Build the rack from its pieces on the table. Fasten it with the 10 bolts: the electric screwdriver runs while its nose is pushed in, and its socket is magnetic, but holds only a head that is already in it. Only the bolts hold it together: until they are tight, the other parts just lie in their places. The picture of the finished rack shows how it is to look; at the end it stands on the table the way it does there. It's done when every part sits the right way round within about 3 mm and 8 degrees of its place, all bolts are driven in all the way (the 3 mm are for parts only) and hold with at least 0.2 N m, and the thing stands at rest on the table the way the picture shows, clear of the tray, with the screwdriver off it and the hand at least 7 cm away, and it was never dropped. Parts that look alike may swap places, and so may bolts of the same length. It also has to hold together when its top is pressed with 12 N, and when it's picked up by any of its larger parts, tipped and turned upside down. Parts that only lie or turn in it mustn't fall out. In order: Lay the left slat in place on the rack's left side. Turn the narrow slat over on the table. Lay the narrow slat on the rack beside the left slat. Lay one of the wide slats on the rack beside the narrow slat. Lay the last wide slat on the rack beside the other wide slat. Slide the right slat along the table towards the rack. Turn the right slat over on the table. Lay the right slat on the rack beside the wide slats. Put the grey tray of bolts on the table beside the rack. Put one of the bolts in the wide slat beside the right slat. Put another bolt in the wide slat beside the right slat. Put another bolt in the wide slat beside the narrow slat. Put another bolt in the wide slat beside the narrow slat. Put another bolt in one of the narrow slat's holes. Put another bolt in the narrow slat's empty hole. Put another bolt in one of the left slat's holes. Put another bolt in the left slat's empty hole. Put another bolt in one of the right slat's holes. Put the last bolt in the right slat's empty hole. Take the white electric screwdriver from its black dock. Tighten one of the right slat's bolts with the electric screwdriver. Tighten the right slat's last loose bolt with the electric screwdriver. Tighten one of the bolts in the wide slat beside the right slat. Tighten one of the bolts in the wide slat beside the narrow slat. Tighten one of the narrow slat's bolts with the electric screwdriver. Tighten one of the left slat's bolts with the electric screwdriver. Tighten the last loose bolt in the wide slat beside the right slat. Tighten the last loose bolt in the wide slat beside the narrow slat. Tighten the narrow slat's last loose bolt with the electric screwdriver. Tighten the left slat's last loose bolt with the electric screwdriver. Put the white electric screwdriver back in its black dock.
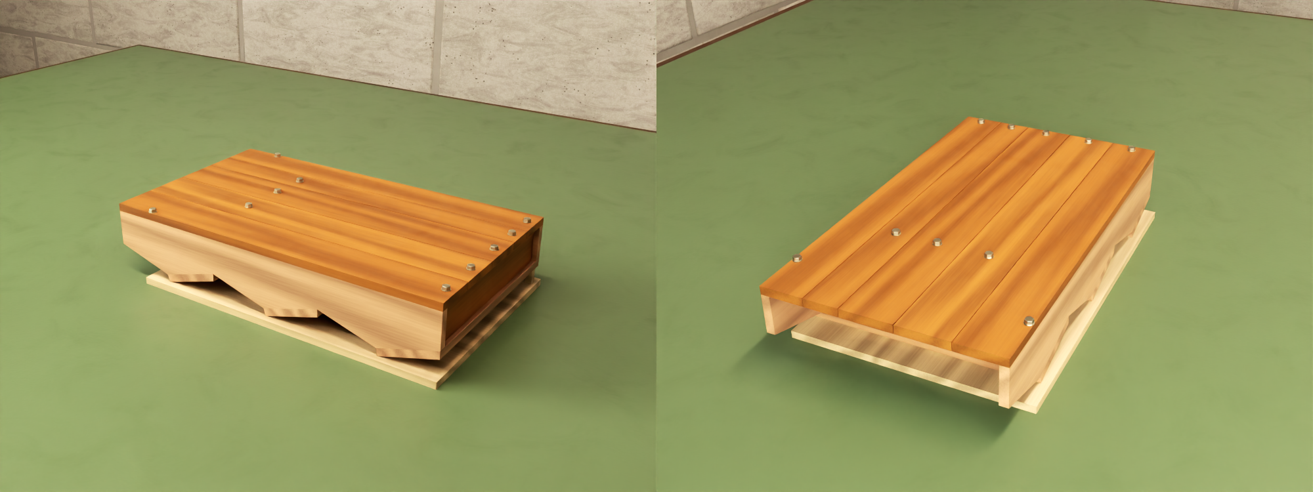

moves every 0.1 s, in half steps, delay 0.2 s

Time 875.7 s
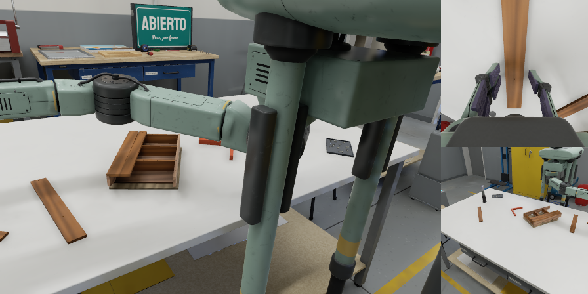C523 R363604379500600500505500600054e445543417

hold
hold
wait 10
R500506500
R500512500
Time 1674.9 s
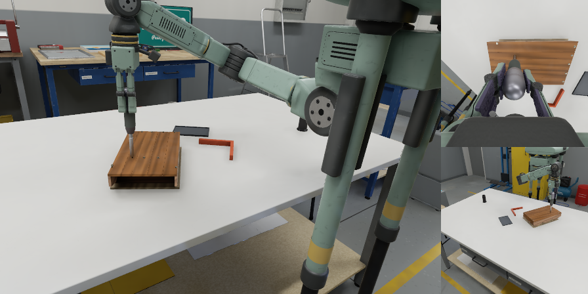C523 R442555449499600499491501600033e514532489

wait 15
R500504500
R500508500
hold
hold
hold
R498506500
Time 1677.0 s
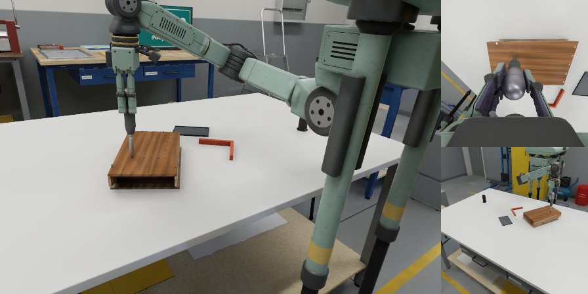C523 R442556449499600499491501600033e514533489

hold
R500506500
R500506500
hold
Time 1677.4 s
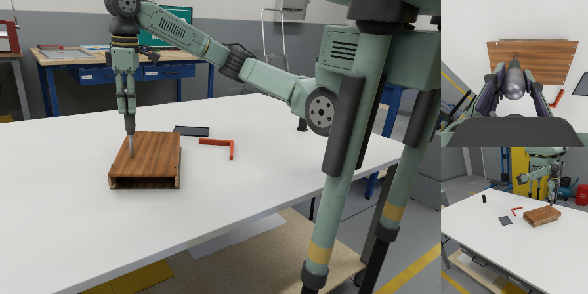C523 R442556449500600499491501600033e514533489

hold
hold
R500506500
hold
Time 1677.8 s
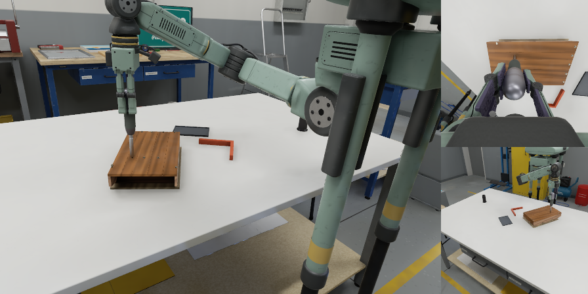C523 R442556449499600499491501600033e514533489

hold
hold
R498506500
hold
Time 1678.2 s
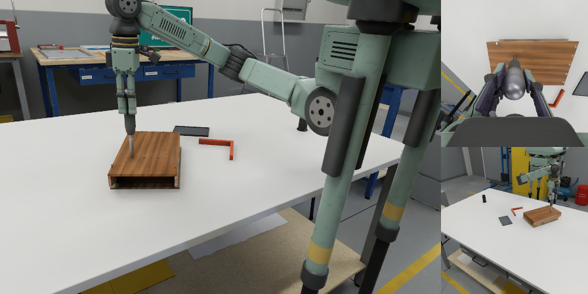C523 R442556449499600499491501600033e514533489

hold
R500506500
hold
hold
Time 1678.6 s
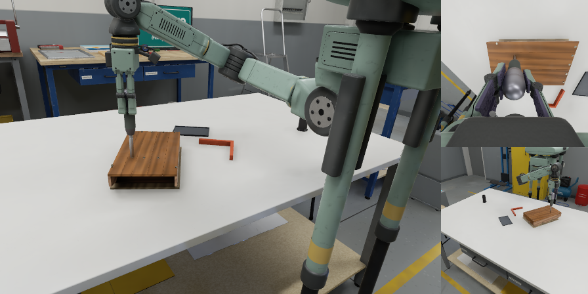C523 R442556449500600499491501600033e514533489

hold
R500506500
hold
hold
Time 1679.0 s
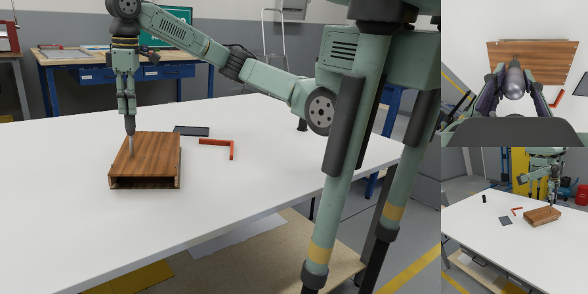C523 R442557449499600499491501600033e514533489

R498506500
hold
hold
R500506500
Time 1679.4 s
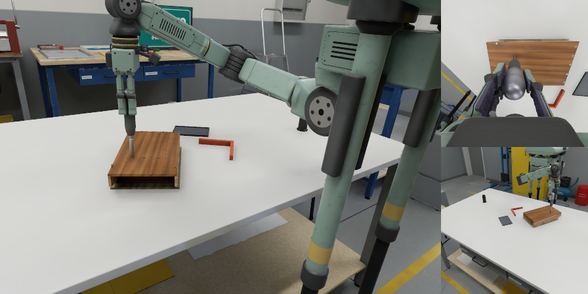C523 R442557449499600499491501600033e514533489

hold
hold
hold
R498506500
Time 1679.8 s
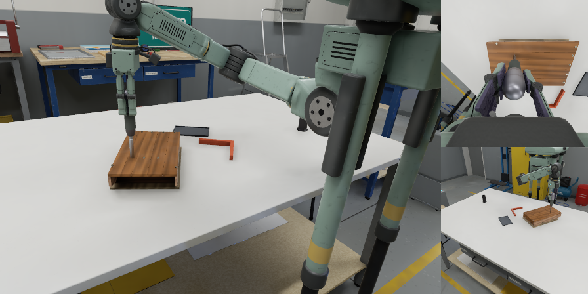C523 R442557449499600499491501600033e514533489

hold
R500506500
R500506500
hold
